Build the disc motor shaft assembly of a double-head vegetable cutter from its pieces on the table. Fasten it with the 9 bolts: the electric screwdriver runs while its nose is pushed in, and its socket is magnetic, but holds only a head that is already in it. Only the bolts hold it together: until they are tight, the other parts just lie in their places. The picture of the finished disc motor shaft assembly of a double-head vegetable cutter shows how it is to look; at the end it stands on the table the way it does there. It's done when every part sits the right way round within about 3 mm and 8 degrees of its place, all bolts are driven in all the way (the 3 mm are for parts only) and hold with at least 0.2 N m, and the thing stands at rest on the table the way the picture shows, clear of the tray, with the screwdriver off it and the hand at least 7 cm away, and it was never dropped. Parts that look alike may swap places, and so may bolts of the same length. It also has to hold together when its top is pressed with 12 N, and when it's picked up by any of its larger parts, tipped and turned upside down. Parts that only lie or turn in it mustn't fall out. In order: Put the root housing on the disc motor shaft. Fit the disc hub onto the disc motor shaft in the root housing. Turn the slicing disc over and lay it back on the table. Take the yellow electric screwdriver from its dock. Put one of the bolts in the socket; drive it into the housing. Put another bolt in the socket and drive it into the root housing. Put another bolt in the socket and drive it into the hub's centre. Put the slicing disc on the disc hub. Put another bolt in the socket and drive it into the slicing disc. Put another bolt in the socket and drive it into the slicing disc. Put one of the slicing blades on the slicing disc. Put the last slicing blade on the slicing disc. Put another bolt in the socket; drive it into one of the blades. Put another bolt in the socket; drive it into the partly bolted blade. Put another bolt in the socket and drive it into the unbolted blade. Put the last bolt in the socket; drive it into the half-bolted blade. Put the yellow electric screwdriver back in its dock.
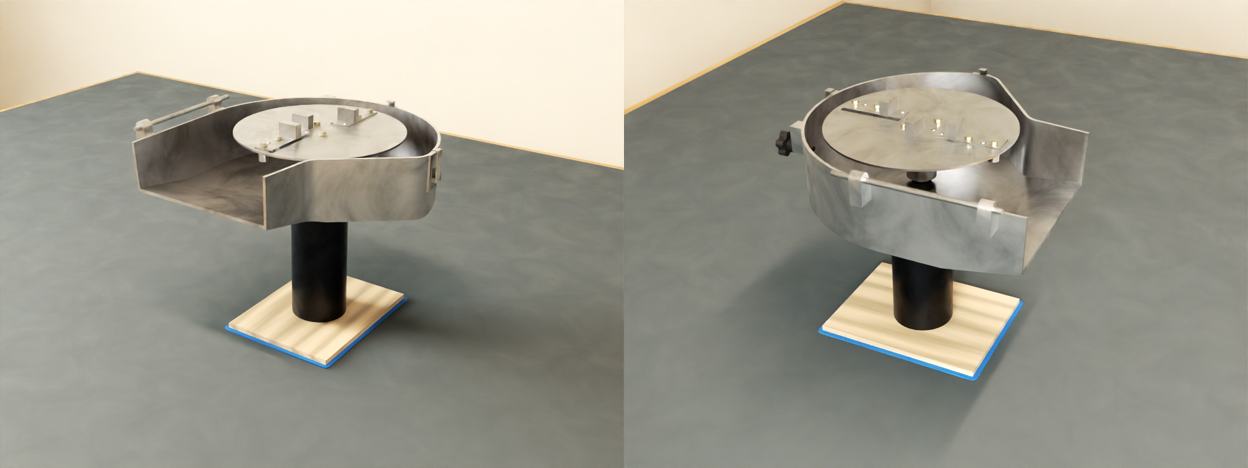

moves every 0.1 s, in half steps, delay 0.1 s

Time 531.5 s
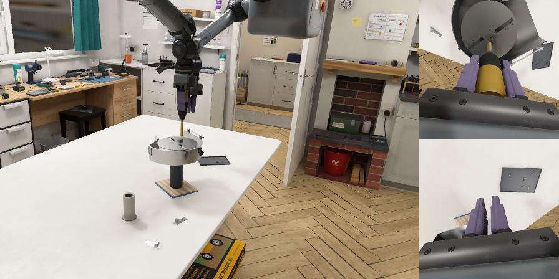C520 R480603634499600500590501543012e530487662 L477581560501600500516499599036e442477505

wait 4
L499502499
L497506497
L497512497
L499514499
L499510499
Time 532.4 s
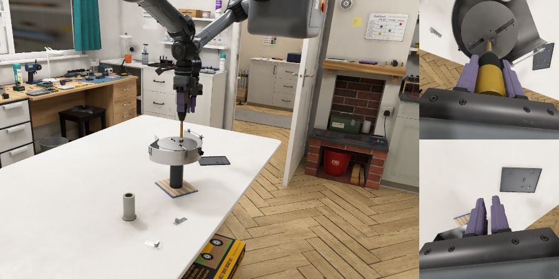C520 R480603634499600500590501543012e530487662 L476583560501600500516499599036e442478505

L500504500
L500502500
L501502501
hold
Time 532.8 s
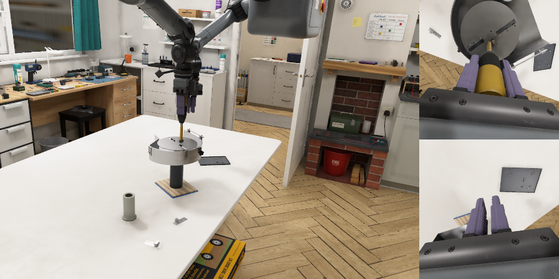C520 R480603634499600500590501543012e530487662 L476585560501600500516500599036e442480505

L499498501
L499498499
hold
hold
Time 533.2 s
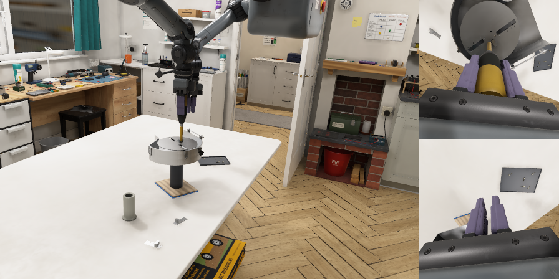C520 R480603634499600500590501543012e530487662 L476585560501600500516500599036e442480505

L501500499
L501500501
hold
L500498503
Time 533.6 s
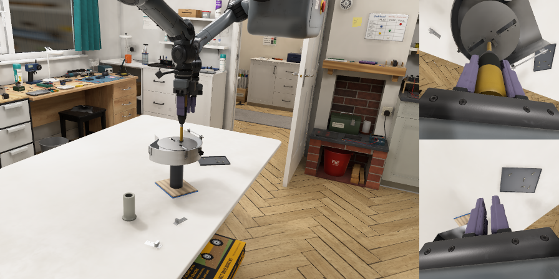C520 R480603634499600500590501543012e530487662 L476586559501600500516499599036e442480505

L499498501
L497498500
hold
L499498499
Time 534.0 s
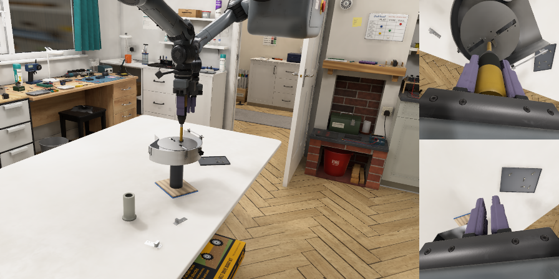C520 R480603634499600500590501543012e530487662 L476586560501600500516500599036e442480505

L501498499
L503498500
hold
L500498503
